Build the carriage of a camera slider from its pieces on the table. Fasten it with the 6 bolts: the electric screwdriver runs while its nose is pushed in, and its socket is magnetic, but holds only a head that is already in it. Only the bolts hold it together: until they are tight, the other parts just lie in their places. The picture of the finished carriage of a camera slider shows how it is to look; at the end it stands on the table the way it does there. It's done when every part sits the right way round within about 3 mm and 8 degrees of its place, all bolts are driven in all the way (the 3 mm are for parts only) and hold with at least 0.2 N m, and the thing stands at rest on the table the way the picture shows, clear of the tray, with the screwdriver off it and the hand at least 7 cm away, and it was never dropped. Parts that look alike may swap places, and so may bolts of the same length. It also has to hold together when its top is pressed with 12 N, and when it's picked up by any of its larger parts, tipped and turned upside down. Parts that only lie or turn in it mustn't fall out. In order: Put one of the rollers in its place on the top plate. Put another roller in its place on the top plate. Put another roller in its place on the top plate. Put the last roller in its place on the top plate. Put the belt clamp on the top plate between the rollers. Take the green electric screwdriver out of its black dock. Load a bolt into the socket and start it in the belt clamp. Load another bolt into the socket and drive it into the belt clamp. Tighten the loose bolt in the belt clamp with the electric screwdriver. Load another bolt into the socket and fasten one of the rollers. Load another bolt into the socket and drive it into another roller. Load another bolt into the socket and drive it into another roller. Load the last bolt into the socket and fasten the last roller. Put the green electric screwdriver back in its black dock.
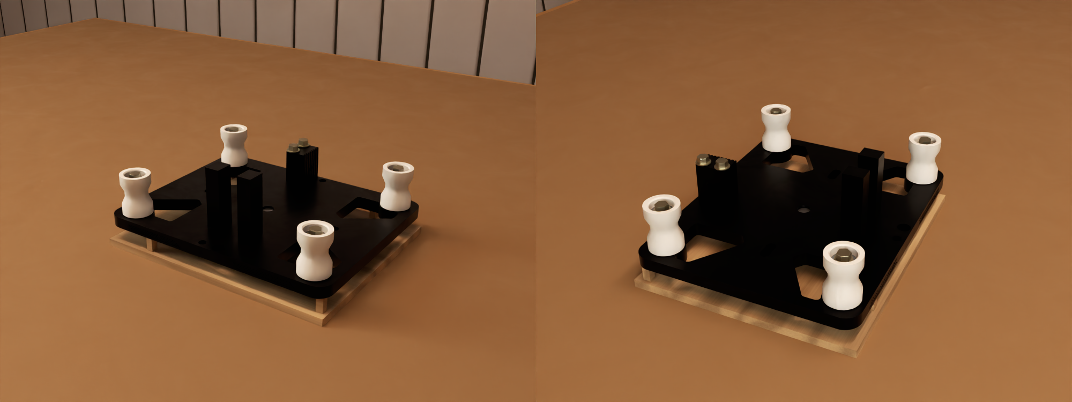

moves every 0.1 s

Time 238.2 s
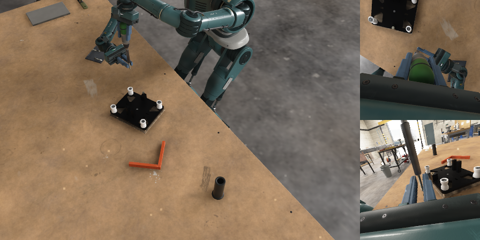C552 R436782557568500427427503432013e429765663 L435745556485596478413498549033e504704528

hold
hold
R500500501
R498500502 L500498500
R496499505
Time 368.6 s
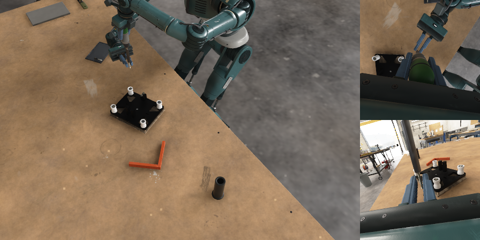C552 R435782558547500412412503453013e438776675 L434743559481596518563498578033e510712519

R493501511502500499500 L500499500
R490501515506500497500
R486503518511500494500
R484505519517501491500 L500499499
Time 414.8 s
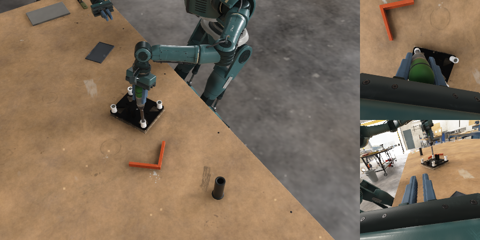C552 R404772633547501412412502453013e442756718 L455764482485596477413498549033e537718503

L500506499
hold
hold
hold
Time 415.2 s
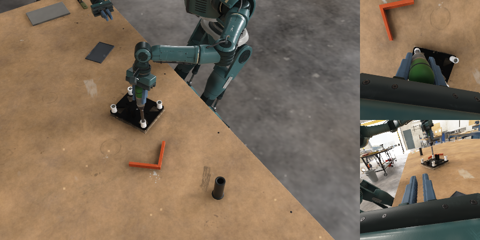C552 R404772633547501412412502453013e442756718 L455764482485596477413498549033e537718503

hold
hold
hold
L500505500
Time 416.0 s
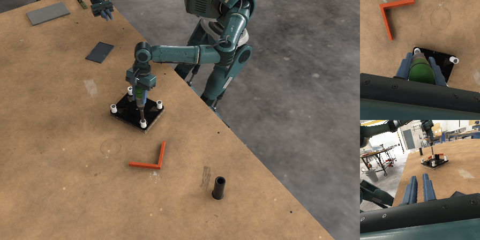C552 R404772633547501412412502453013e442756718 L455765482485596477412498548033e537718503

hold
hold
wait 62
L500504500
L500503500
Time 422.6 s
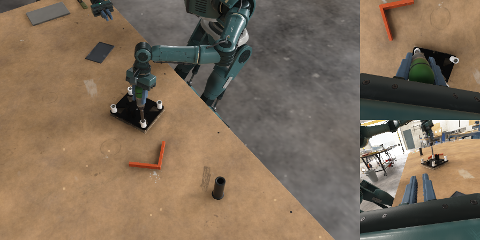C552 R404772633547501412412503453013e442756718 L455765482485596477413498549033e537718503

L500501500
L500498499
L500494499
L500487500
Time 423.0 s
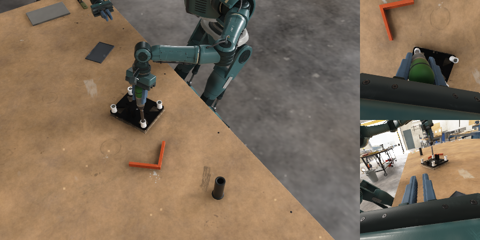C552 R404772633547501412412503453013e442756718 L455764481485596478413498549033e537718503

L500479500
L500477501
L500482500
L500486500
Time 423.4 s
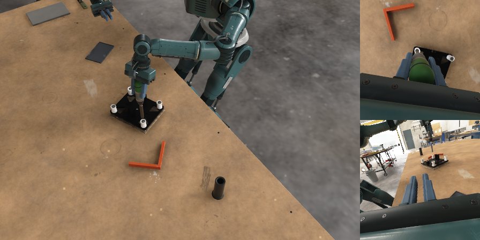C552 R404772633547501412412503453013e442756718 L455755481485596477413498549033e536715504

L500490500
hold
hold
L500499501
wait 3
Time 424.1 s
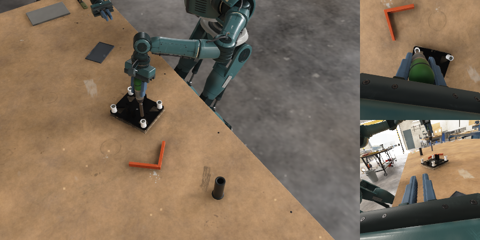C552 R404772633547501412412503453013e442756718 L455754482485596477413498549033e536714504

B500504500
B500510500
B500517500
B500523500
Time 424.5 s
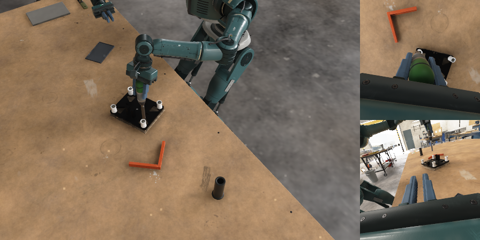C552 R406772629547501412412503453013e444756715 L458753477485596477413498549033e538714501

B500528500
B500531499
B500534499
B500535500
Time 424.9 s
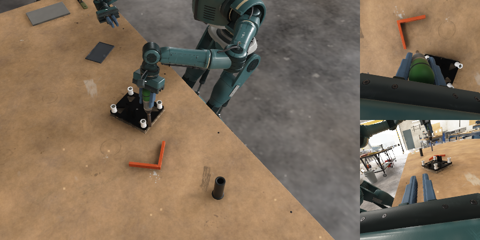C552 R414772618547501412412503453013e452756704 L465754466485596477413498549033e545714490

B500535500
B500533500
B500530500
B500526500
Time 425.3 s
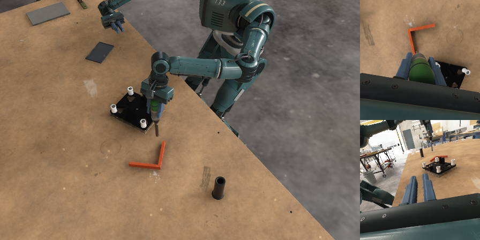C552 R422772606547501412412503453013e459756692 L473754454485596477413498549033e553714478

B500521499
B500515499
B500509500
hold
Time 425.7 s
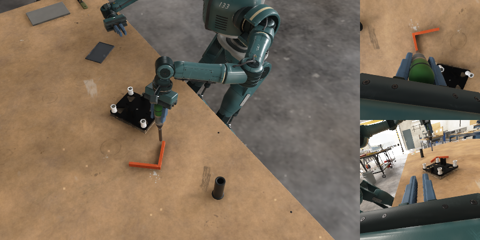C552 R425772601547501412412503453013e463756686 L476754450485596478413498549033e557714472

hold
hold
hold
hold
hold
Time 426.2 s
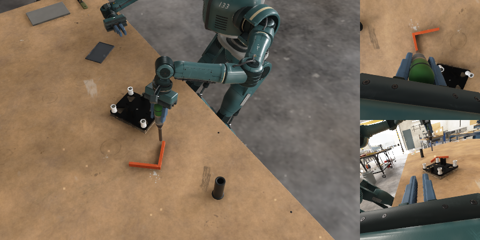C552 R425772602547501412412503453013e463756686 L476754450485596477413498549033e557714472

hold
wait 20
L502498499
L505498496
L510497492
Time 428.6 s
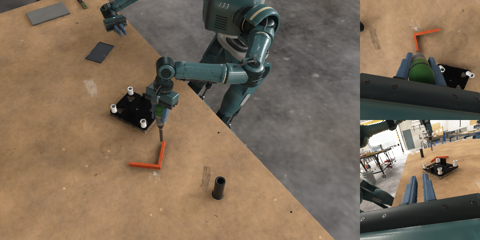C552 R425772602547501412412503453013e463756686 L477753449485596477413498549033e557714472

L516495487
L523494480
L529493475
L534493471
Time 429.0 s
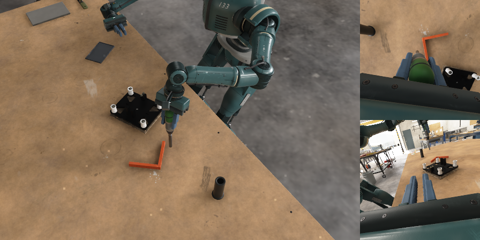C552 R425772602547501412412503453013e463756686 L488751439485596477413498549033e565714470

L537491470
L539490469
L538490469
L537491469
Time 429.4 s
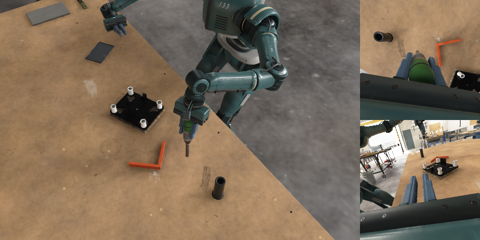C552 R425772602547501412412503453013e463756686 L504748426485596477413498549033e577714468

L536492469
L536492469
L537492470
L535494472
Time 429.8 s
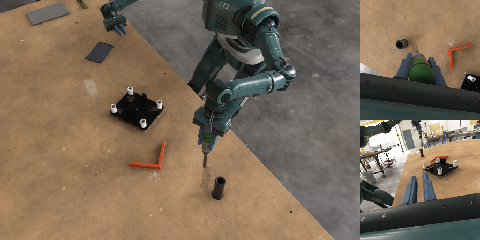C552 R425772602547501412412503453013e463756686 L520745413485596477413498549033e584714468

L532495474
L527498477500500500500
L521502482
L515506488
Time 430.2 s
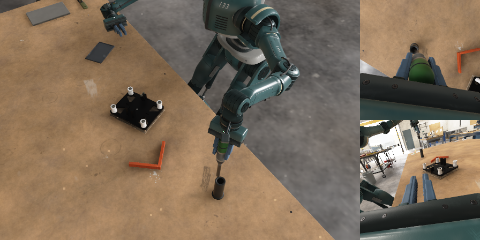C552 R425772602547501412412503453013e463756686 L530745404485596478413498549033e587714469

L508507493
L503506497
L501504500
L500502501
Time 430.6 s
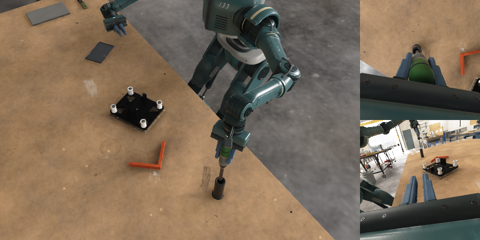C552 R425772602547501412412503453013e463756686 L532748403485596477413498549033e588715469

hold
hold
L500499500
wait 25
L500500500
L501502500
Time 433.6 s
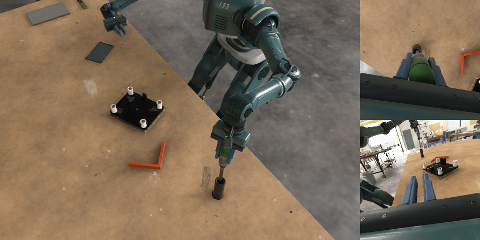C552 R425772602547501412412503453013e463756686 L532748402485596477413498549033e588716468

L501506499
L501511499
L501518500
L501524500
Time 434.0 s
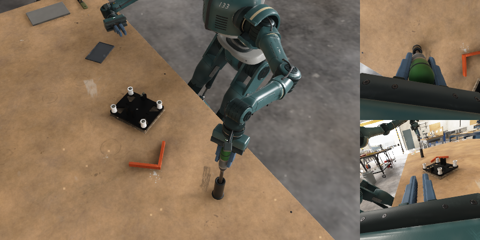C552 R425772602547501412412503453013e463756686 L532753402485596477413498549033e589718468

L500529499
L499532500
L499532501e505507500
L500529500
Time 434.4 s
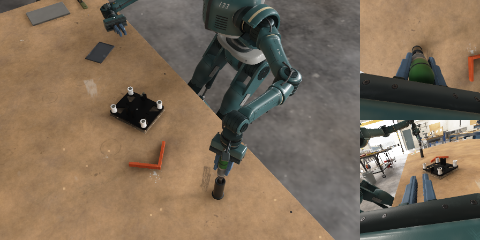C552 R425772602547501412412503453013e463756686 L532767402485596477413498549033e591722468

L499523500
L499517501
L500510501
L501506501
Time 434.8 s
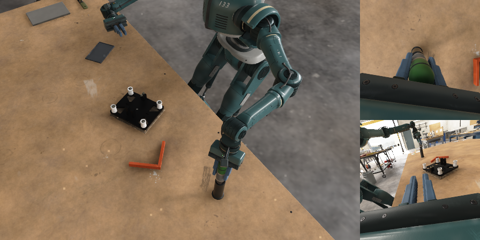C552 R425772602547501412412503453013e463755686 L532774402485596477413498549033e592723469

L501507501
L501508501
hold
hold
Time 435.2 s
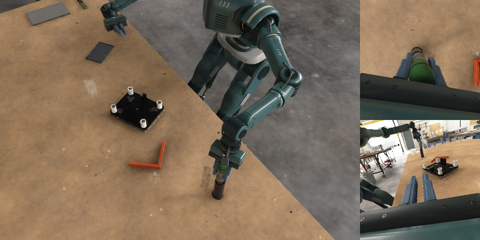C552 R425772602547501412412502453013e463755686 L532774402484596476413498549033e593724469

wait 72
L501506501
L501504501
L502501501
L502498501
L502496501
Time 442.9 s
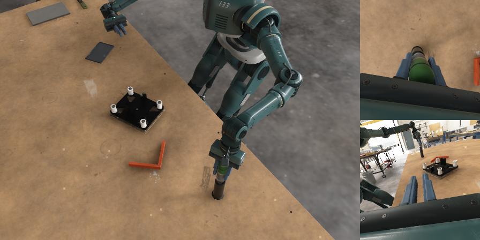C552 R425772602547501412412503453013e463756686 L532775402485596477413498549033e592724469

L499494500
hold
hold
hold
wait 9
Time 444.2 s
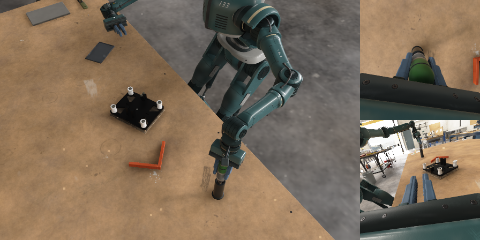C552 R425772602547501412412503453013e463755686 L532773402485596477413498549033e592723469

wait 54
L501499501
hold
L500500501
L500501501
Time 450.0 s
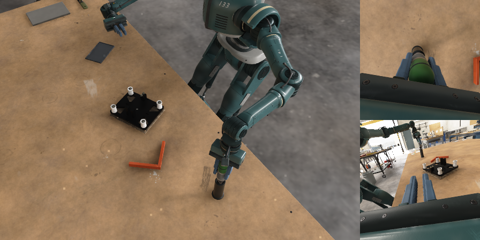C552 R425772602547501412412503453013e463755686 L532774402485596477413498549033e593723469

L500502500
L500502500
L500502500
L500502500
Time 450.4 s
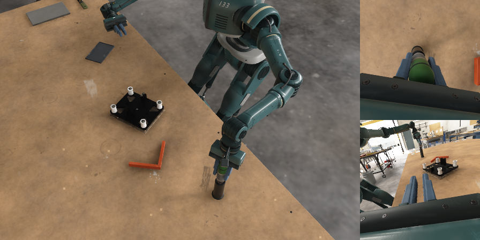C552 R425772602547501412412503453013e463755686 L532775402485596477413498549033e593724469

L500502500
L500503500
L500503500
L500502500
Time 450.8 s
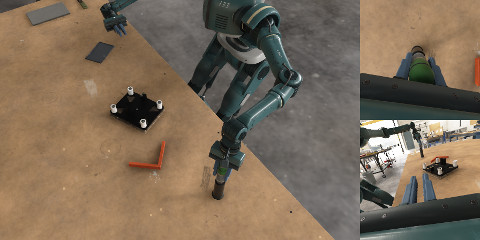C552 R425772602547501412412503453013e463755686 L532776402485596478413498549033e592724469

hold
hold
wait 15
L500501499499500501525
hold
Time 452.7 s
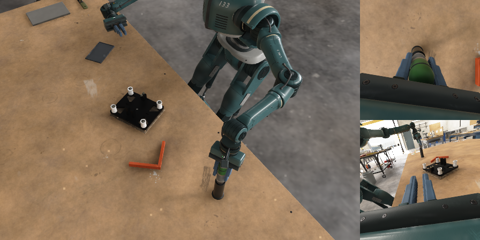C552 R425772602547501412412503453013e463755686 L532777402485596477413498549037e593724469

L501501500500500500500
hold
hold
hold
hold
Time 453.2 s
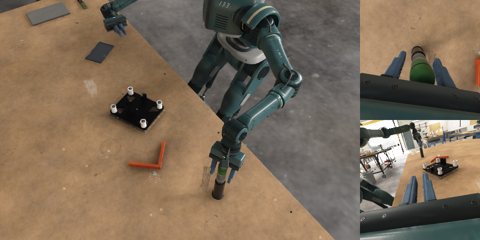C552 R425772602547501412412503453013e463755686 L532777402485596477413498549058e593724469

L500495500
L500487500
L500474500
L500462501
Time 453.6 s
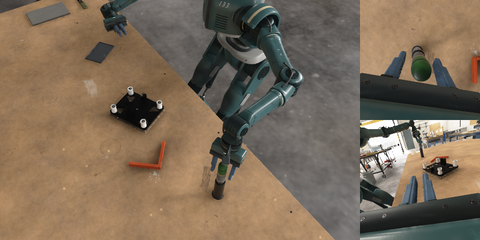C552 R425772602547501412412503453013e463755686 L532769402485596477413498549058e593723469

L499456502
L499457502
L499466501
L499476500
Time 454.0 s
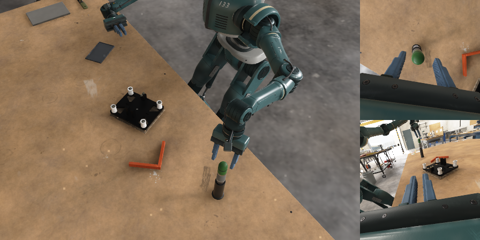C552 R425772602547501412412503453013e463755686 L532753403485596477413498549058e590718468

L500487499
hold
hold
hold
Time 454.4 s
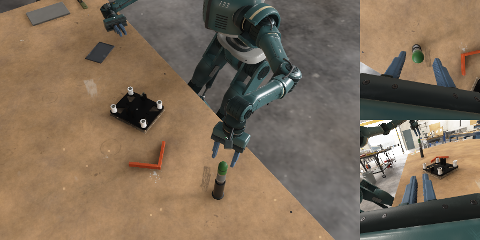C552 R425772602547501412412503453013e463755686 L532750403485596477413498549058e589717468

hold
hold
hold
hold
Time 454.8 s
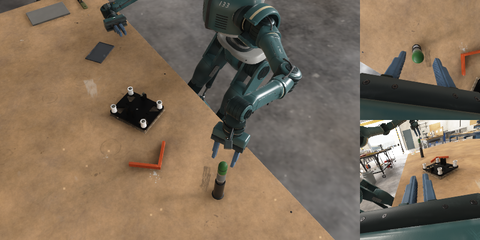C552 R425772602547501412412503453013e463755686 L532750403485596477413498549058e589717468

hold
hold
hold
hold
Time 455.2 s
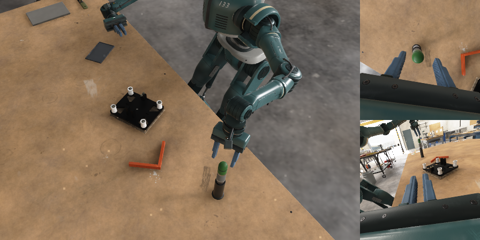C552 R425772602547501412412503453013e463755686 L532750403485596477413498549058e589717468

done
